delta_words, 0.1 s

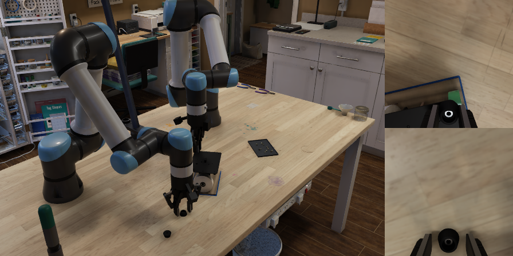R -49 825 1028, 0 100 0, -90 0 -44, 40. L 5 726 1292, 0 100 0, 40 0 92, 23. Camera 855, -1 45 89, 100 2 0

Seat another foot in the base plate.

R down 1 tipaway 0 close 40 L right 0 tipaway 0 close 23
